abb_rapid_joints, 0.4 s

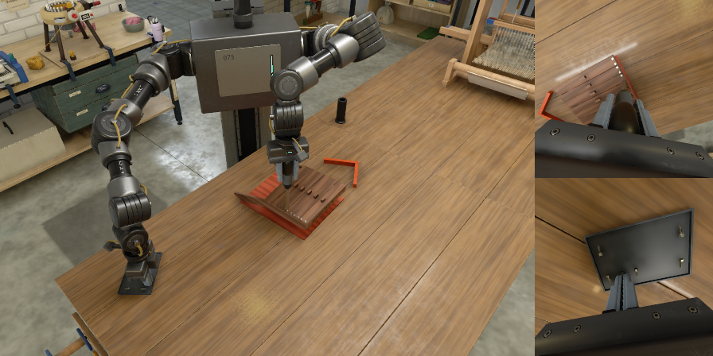R joints 86 28 -115 51 -67 14 37, 637 -389 15, 0 0 -100, -98 20 0, 2. L joints 118 5 -114 98 -65 24 3, 504 52 225, 0 0 -100, 0 -100 0, 35. Torso joints 692. Base. Camera 1377 -139 1008, -74 11 -66, 17 98 -3
T_ROB_R: MoveAbsJ [86.1,28.5,-115.1,50.6,-66.6,13.8,37.3], vmax, fine, tool0;
T_ROB_R: g_MoveTo 1.6;
T_ROB_L: MoveAbsJ [117.7,5.1,-114.5,98.3,-64.7,24.3,2.6], vmax, fine, tool0;
T_ROB_L: g_MoveTo 34.6;
Set_torso [692.4];
Set_base [0.0,0.0,0.0];

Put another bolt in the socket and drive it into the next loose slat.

T_ROB_R: g_MoveTo 0.0;
T_ROB_L: MoveAbsJ [117.4,5.0,-114.6,98.1,-64.6,24.1,2.5], vmax, fine, tool0;
T_ROB_L: g_MoveTo 24.6;
